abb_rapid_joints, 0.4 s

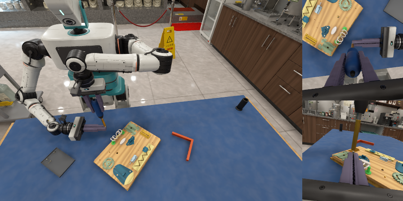R joints 14 35 -49 99 -54 41 -97, 360 49 88, 7 99 -8, 100 -7 0, 2. L joints 101 25 -83 112 -76 97 90, 361 58 258, 0 0 -100, 2 -100 0, 32. Torso joints 354. Base. Camera 801 238 768, -67 12 -73, 15 99 2
T_ROB_R: MoveAbsJ [13.5,35.1,-48.9,99.0,-54.0,40.8,-97.3], vmax, fine, tool0;
T_ROB_R: g_MoveTo 1.7;
T_ROB_L: MoveAbsJ [101.2,24.8,-83.3,111.9,-76.3,96.8,89.8], vmax, fine, tool0;
T_ROB_L: g_MoveTo 32.1;
Set_torso [354.4];
Set_base [0.0,0.0,0.0];

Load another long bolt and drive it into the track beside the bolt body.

T_ROB_R: g_MoveTo 0.0;
T_ROB_L: MoveAbsJ [100.7,25.0,-83.7,112.0,-77.1,96.3,89.7], vmax, fine, tool0;
T_ROB_L: g_MoveTo 22.6;
Set_base [-0.1,0.0,0.0];
